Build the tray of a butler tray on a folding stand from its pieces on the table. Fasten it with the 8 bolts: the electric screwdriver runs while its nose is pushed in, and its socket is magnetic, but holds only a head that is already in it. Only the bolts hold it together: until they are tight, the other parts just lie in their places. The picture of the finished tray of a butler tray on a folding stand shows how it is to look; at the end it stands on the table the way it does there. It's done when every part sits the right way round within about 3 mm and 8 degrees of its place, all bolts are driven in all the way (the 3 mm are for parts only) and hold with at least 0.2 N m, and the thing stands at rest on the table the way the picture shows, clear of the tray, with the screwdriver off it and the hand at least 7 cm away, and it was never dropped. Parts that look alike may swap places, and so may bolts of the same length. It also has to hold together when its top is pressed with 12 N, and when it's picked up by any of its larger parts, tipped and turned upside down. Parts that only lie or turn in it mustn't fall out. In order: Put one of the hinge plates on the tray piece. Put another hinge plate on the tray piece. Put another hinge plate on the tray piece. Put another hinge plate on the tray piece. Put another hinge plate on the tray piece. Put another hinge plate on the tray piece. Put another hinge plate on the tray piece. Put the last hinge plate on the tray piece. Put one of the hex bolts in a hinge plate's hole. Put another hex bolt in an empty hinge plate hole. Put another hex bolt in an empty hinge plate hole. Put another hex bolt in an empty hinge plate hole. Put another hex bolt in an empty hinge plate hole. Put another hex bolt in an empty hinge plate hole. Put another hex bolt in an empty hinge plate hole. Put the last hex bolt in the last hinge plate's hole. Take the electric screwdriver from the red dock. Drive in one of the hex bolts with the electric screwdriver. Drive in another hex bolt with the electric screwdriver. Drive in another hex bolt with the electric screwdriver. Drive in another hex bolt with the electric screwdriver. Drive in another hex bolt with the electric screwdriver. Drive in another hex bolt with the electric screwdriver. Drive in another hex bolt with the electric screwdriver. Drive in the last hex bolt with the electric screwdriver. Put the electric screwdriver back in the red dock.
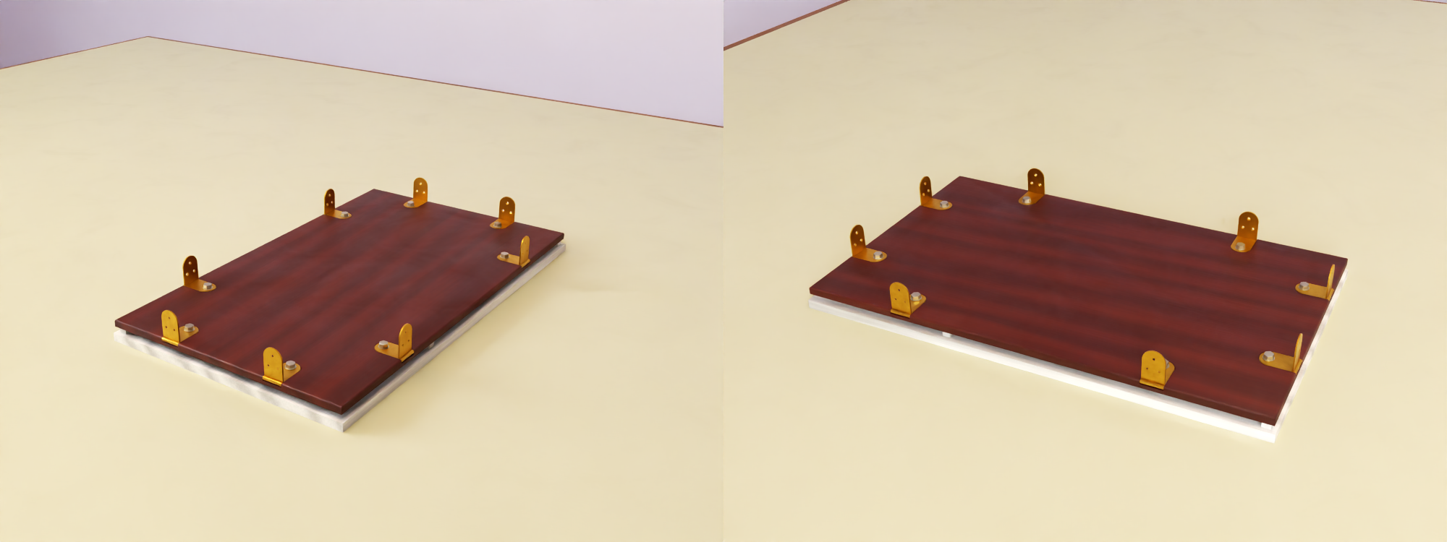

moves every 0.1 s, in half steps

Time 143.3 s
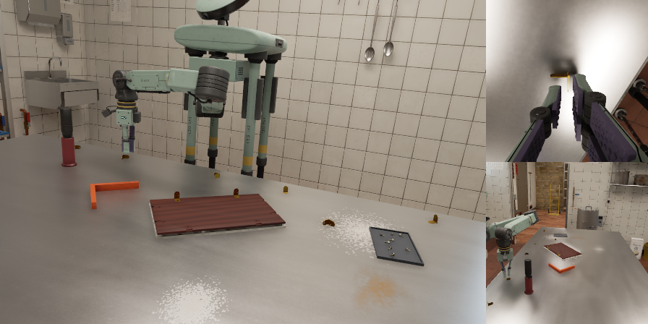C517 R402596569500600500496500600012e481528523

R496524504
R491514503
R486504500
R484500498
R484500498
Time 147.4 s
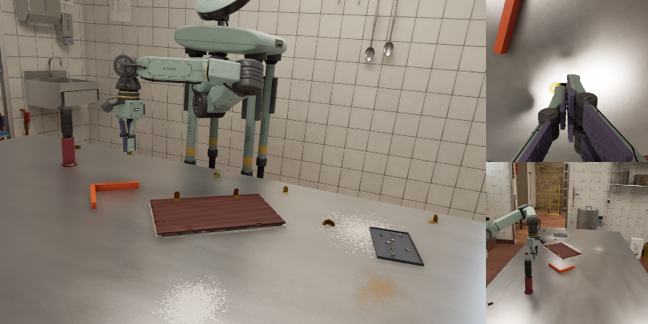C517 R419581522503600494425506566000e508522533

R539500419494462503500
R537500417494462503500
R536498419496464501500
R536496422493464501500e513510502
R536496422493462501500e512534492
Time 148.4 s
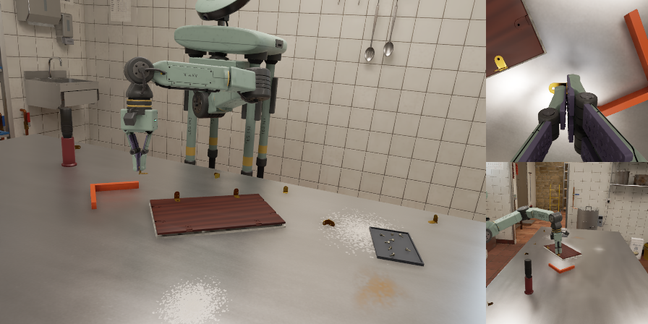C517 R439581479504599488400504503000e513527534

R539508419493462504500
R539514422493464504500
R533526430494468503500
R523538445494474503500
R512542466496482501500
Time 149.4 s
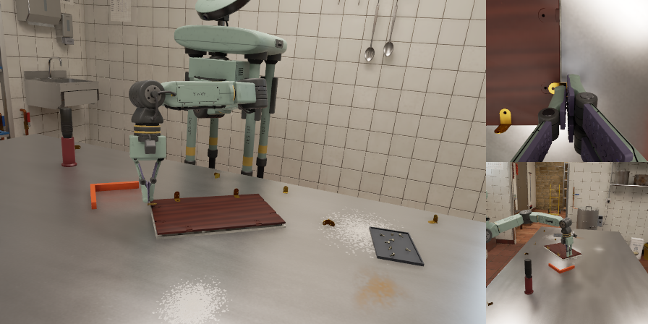C517 R449593458505599484405500468000e511534530

hold
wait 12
R504504502
R507508504
R510510504
R508510503
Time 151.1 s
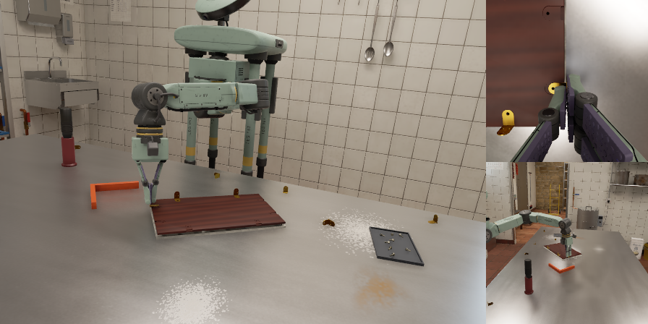C517 R450594459505599484405500468000e513534531

R504508502
R503508500
hold
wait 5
R501502501
R501502504
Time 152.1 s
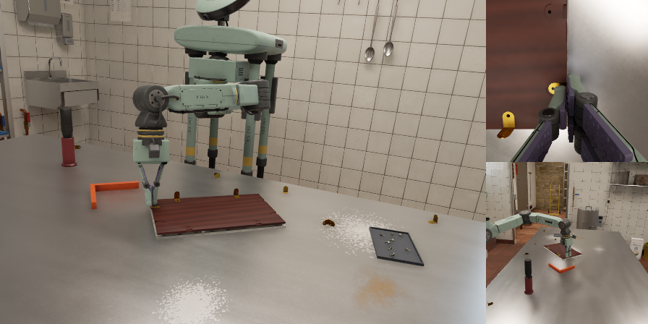C517 R451595459505599484405500468000e513535531

hold
R501502504503500500500
R500502503508500503500
R500502500515500505500
R500502497518500505500
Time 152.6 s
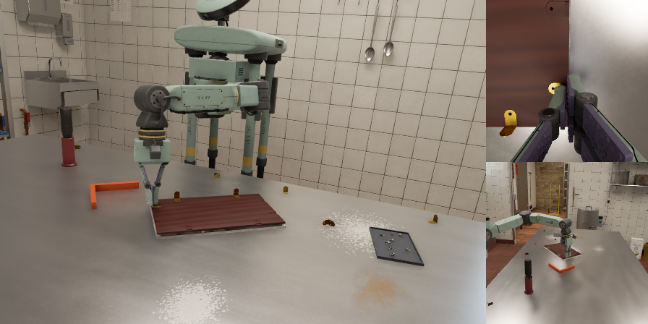C517 R451595459503599489405500468000e513536530

R500502497518500505500
R500502497514500506500
R501502499508500503500
R503502500
R504500499
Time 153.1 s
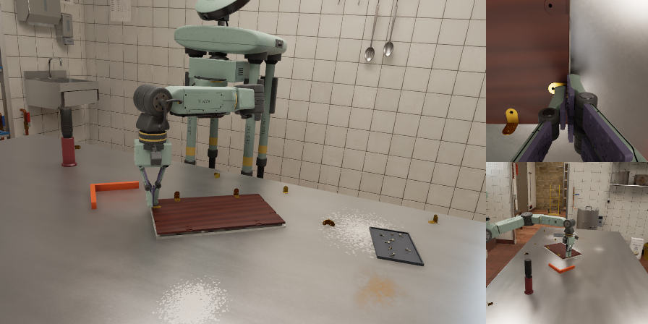C517 R452595459500600500405500468000e509538528

hold
hold
hold
R501500499500500500500
hold
R501500499500500500514
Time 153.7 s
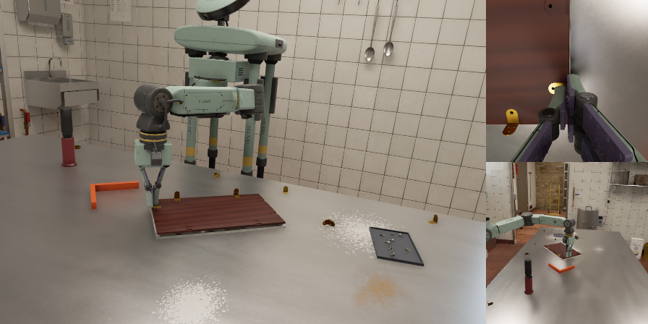C517 R452595458500600500405500468000e509538528

hold
R501500499500500500508
R500496500
R500488500500500500497
R497472503
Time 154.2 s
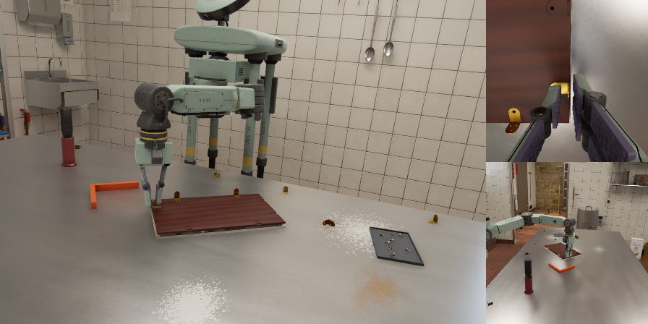C517 R452594458500600500405500468014e509537528

R496456507500500500508
R494452511
R497456517
R498470513
R500488506
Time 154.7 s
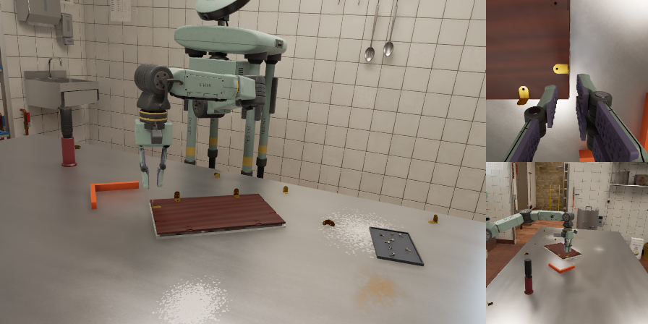C517 R451583461500600500405500468020e509532530

R499500501
hold
hold
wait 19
R501500501
R504498518
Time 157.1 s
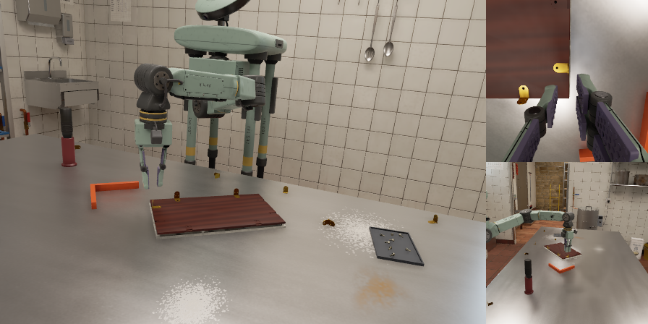C517 R451584462500600500405500468020e509532530

R505498543500500500503e532500516
R498496568
R488496586
R472494596501500499495
R457496597501500499495
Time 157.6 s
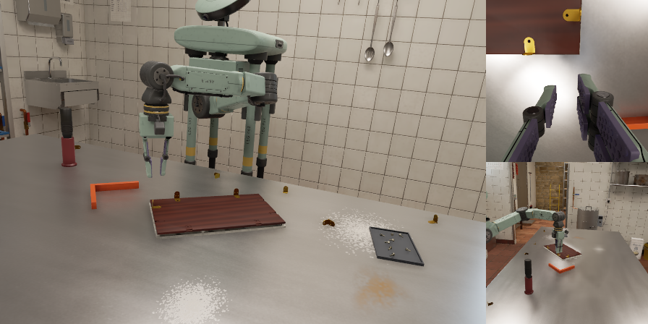C517 R448582482500600499405500468019e519530536

R444500592
R436502586
R434500579
R430500578
R427500580e468492484
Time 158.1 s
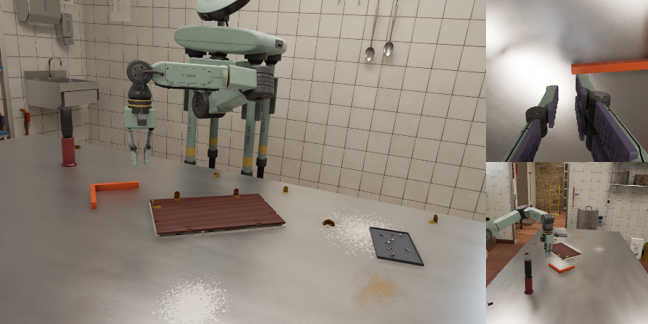C517 R431583504501600500405501468018e516525536

R427498577501498501503
R430496575501498501503
R430496578501500501496e452498479
R430500583
R433502586e441502476
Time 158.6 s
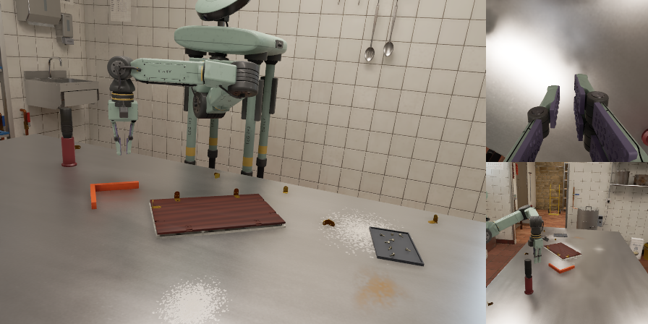C517 R412582525500600500405500468016e504523531

R434500585e436518470
R432498582e427520470
R430498580
R429498582
R429500582e410488495
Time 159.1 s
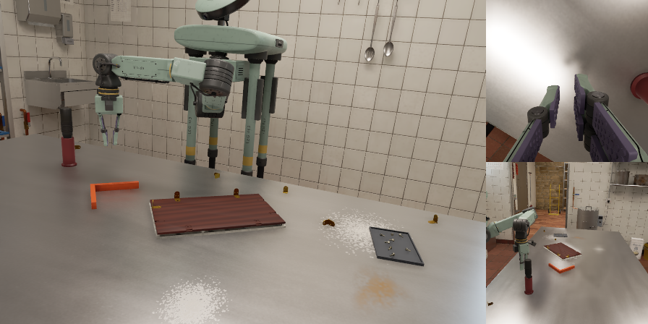C517 R394582547500600500405500468016e484523525

R427502580501500501503e401516489
R429500579501500501503e400522493
R430498575500500500503
R430498575500500500495
R430498578501500501494
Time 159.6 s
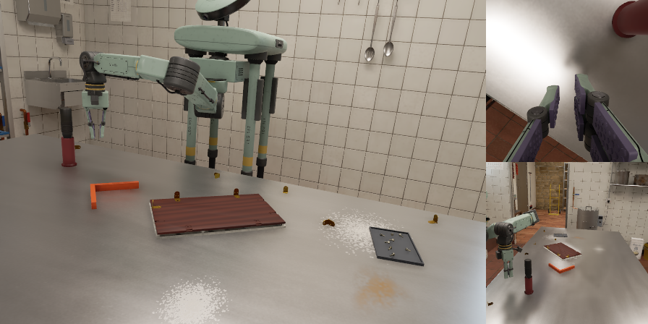C517 R375582568501600500405501468012e457524526

R429502576e407496525
R426506573
R426510559
R427514545
R430520528
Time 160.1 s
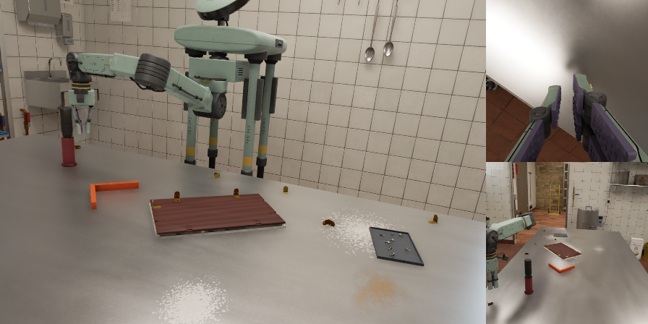C517 R356584583501600500405501468013e434523534

R433526517
R440526510
R453520506
R474510502
R492504500
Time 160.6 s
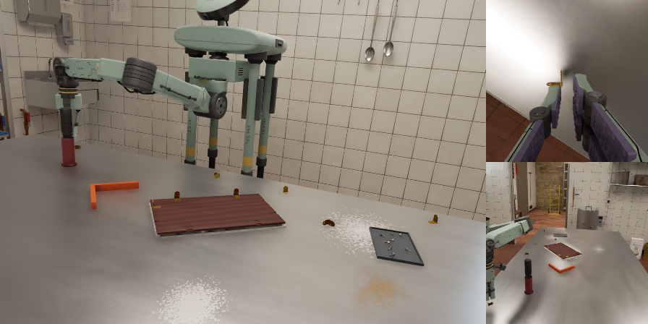C517 R344589586500600501405501468013e422527540

hold
hold
hold
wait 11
R503508500
R509522497e503514492
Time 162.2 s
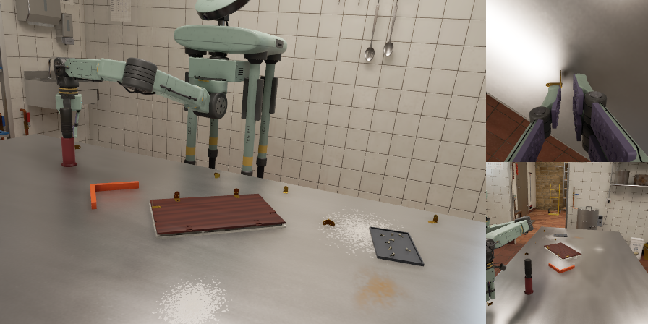C517 R344590586500600500405500468013e422527539

R513532496
R514536498
R510530502
R503522503
R498514507
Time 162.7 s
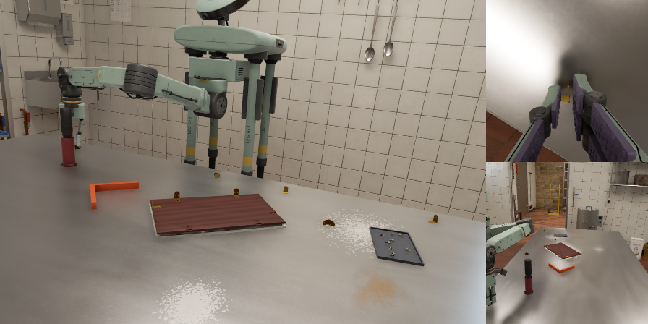C517 R347598585500600500405500468013e423531537

R496506510
R494502514
R494500511
R495500513
R495500513
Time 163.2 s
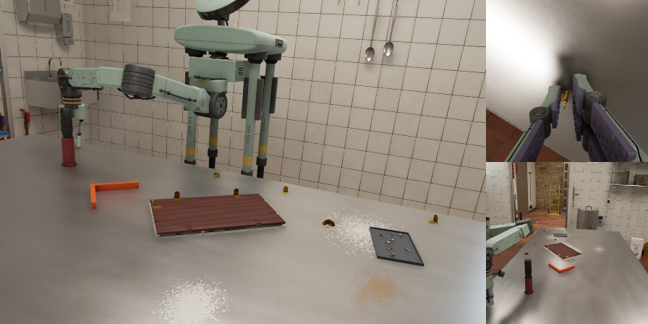C517 R345599588500600501405500468013e421531539

R497500511
hold
hold
R500500500500500500487
hold
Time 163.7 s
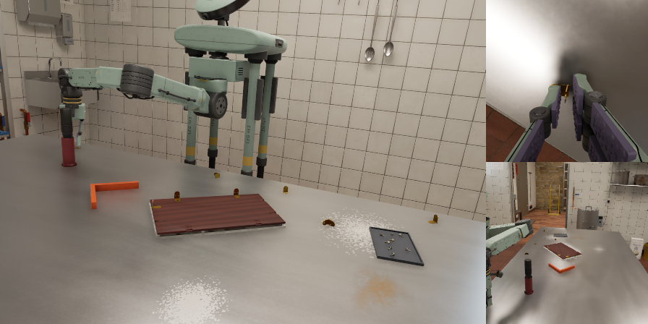C517 R345599590500600500405500468011e420531539

hold
hold
hold
hold
hold
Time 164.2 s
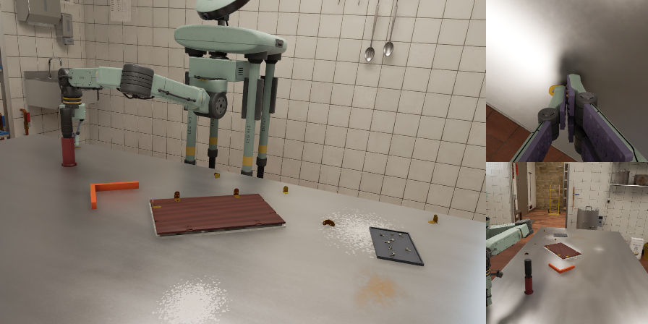C517 R345599590500600500405500468000e420531539

hold
hold
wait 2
R501486499
R502466496
R512446489500496500500
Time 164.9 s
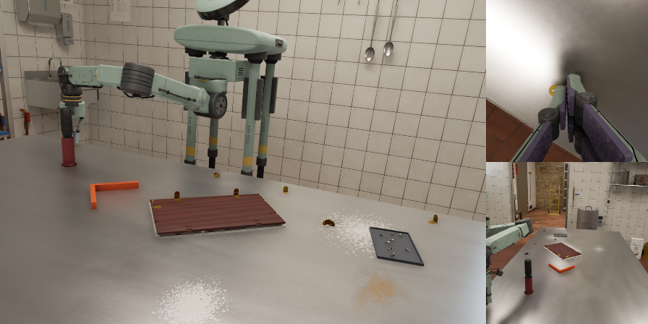C517 R345595589500600500405500468000e421530539

R527434479499490499500
R546438464500486497500
R559448449500482497500e567476469
R571466435502478496500
R578484428502478496500
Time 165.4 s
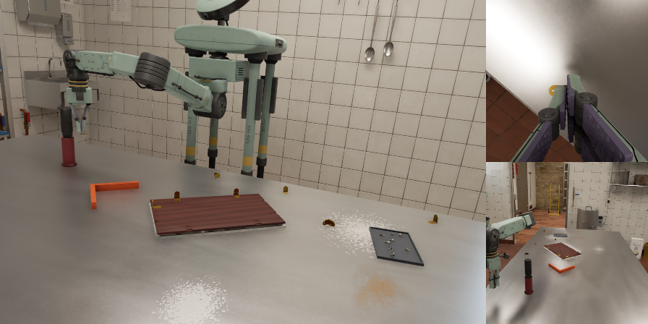C517 R358581579501600501411501455000e436522533

R581496428502478496500
R578502434502478496500
R581500431499478496500
R584496428499480496500e597500483
R582496433500480497500
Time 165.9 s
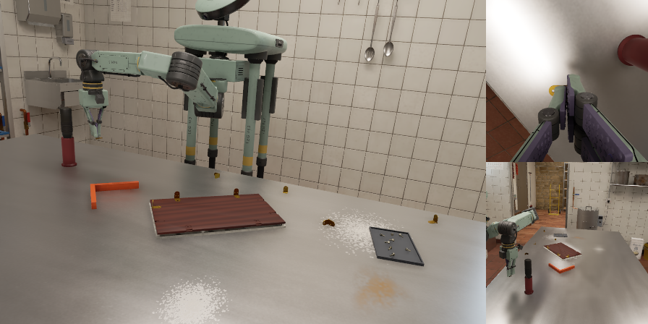C517 R379580560503600501421503438000e461521526

R582502433502480496500
R579502433500480494500
R579502433499480496500e588508502
R581502431499480496500
R585502427499478496500
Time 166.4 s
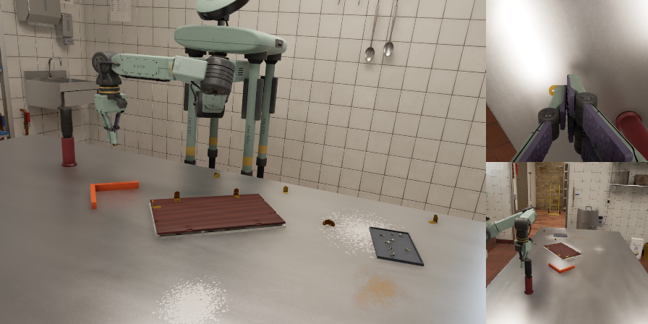C517 R401581542505600502434505425000e487522526

R585500427500478497500
R582498430500480497500
R584498428499480496500e574510523
R584500428499480496500
R582500430499480496500
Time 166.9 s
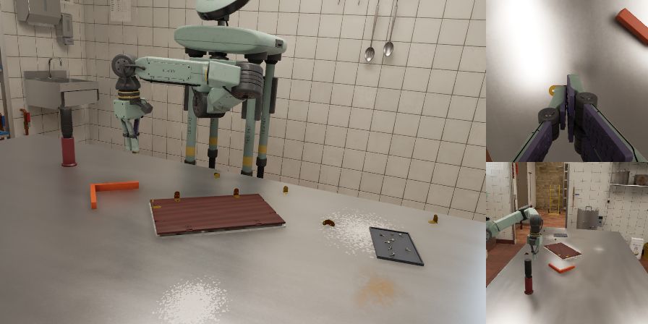C517 R423580523507600503450506414000e508525532

R582498430499478496500
R578496431497478497500
R577500430497480497500
R581502428497480494500e536510521
R582502430497480494500
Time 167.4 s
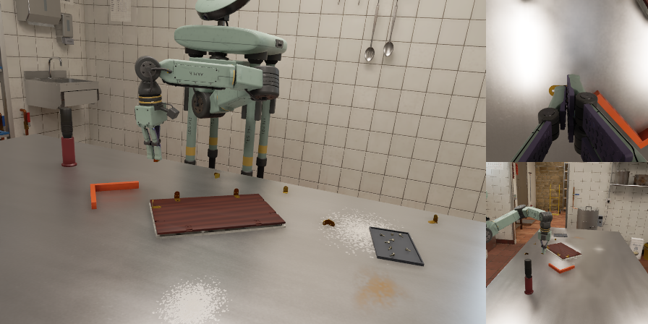C517 R444580505509600504468507406000e521526539

R584502428497480497500
R587500429497480497500
R587500431499480496500
R582498433499480496500
R578498434496480496500
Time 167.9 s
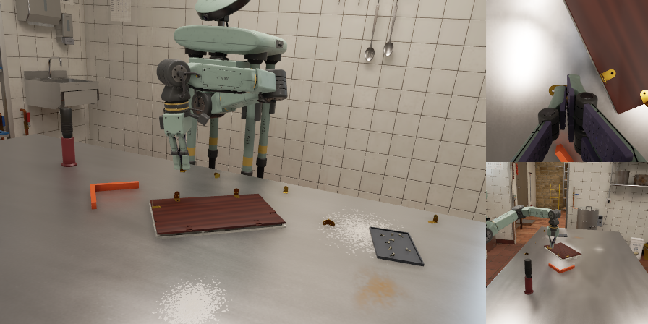C517 R467580486511599505486507401000e527527543

R577500433496480496500
R577500430496480496500
R574502427497480497500
R575504425496480496500
R578504428496480496500
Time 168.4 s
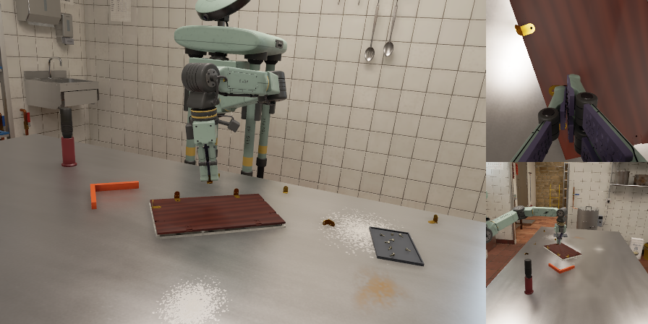C517 R488580467513599505505505400000e526528541

R585504427496480496500
R585504430496480496500
R584508431494480494500
R578512434494480494500
R568524438496482496500
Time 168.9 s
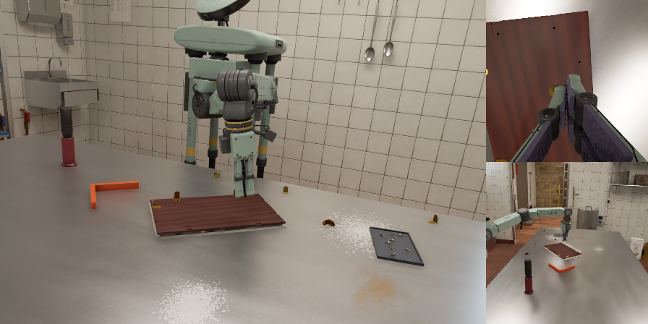C517 R510582450515599506524502403000e517532534

R552540448496484496500
R533548463496490496500
R515548481
R504534493
R501516499
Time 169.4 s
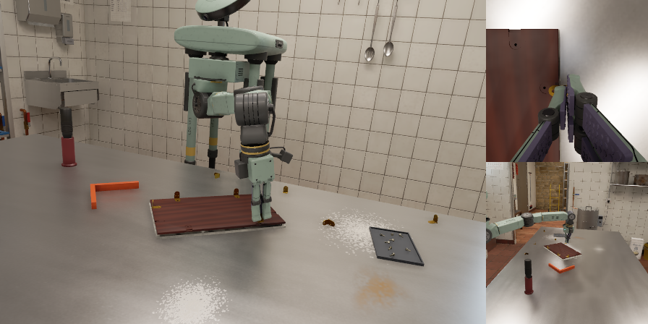C517 R519593442517598506531500405000e510540529

R499504499
hold
hold
hold
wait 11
R500502503
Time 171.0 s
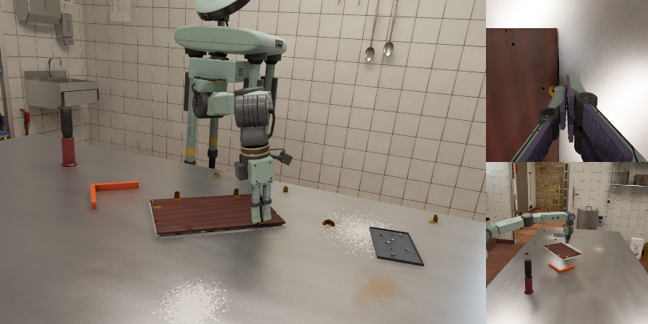C517 R519593442516598505531500405000e510540529

R498504510500498500500
R498508513
R498508513
R498508510
R500506506
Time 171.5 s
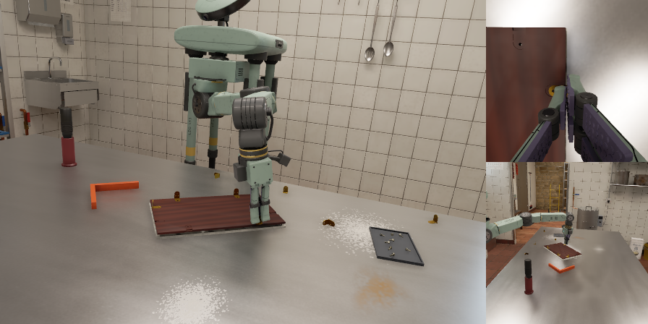C517 R518595444517598505532500405000e515540531

R501504501
hold
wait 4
R499504501
hold
R496502501
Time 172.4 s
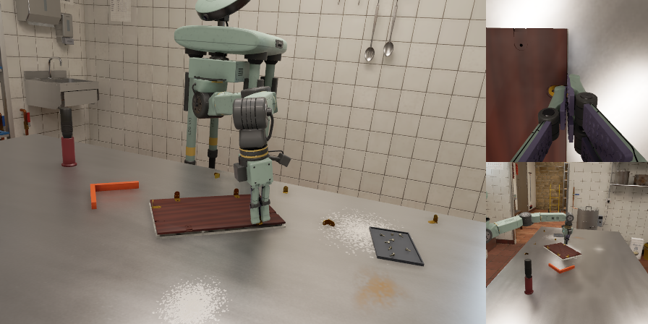C517 R518595445517598505532500405000e516540531

R496502501500500503500
R497502500498500507500
R500504500497500514500
R501504501495500518500
R501504501494500520500
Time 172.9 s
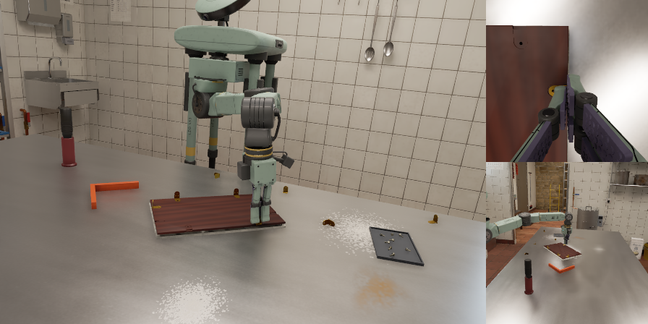C517 R518595445508600503532500405000e519540533

R501502501495500515500
R500502503497500508500
R500502503498500504500
R500502503
hold
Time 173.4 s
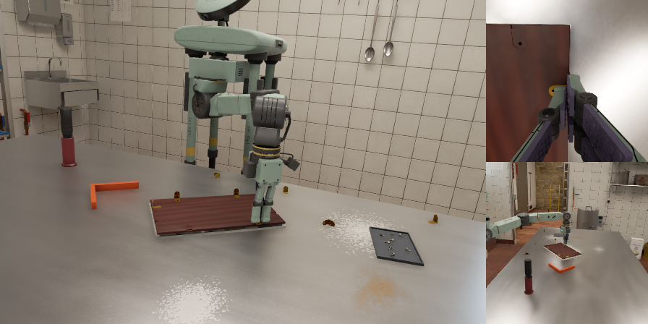C517 R519595445500600500532500405000e523541535

hold
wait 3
R499502501500500500514
hold
R501500501500500500505
R501494501
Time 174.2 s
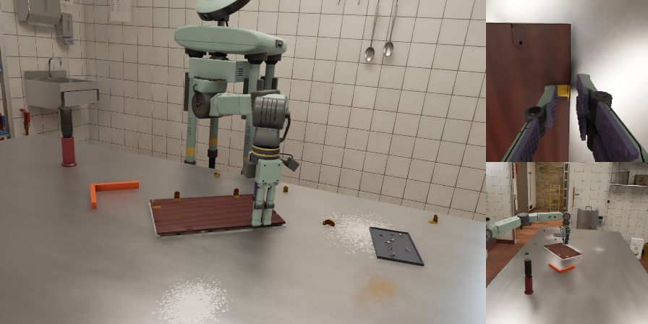C517 R518596446500600500532500405018e523541536

R500488500
R497474500500500500505
R493458498500500500508
R489452497
R485458495
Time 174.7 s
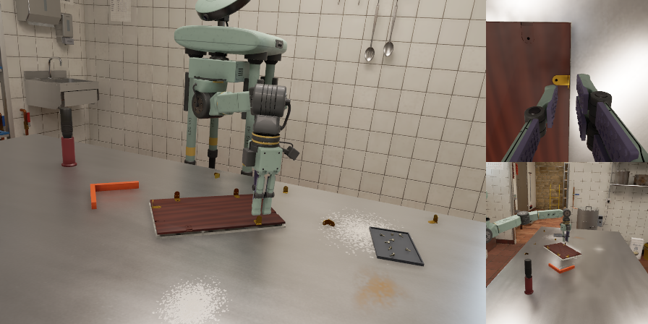C517 R517588445500600500532500405020e521538535

R489474494
R496488498
R500498500
hold
hold
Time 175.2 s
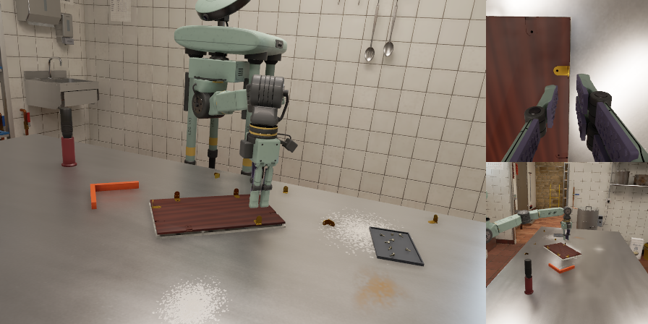C517 R516584445500600500532500405020e519536534

hold
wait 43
B500502500
B500506500
B500512500
B501518500
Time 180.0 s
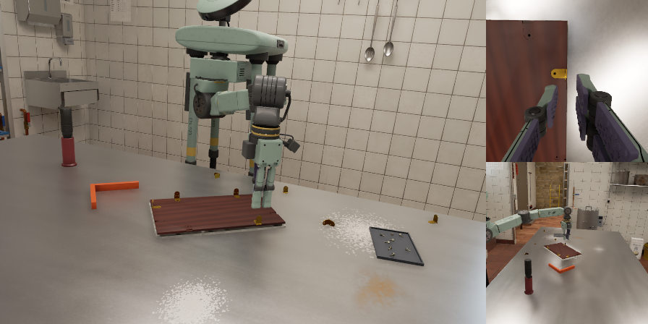C517 R518584444500600500532500405020e521536533

B501523500
B501527500
B500531500
B500535500
B501538501
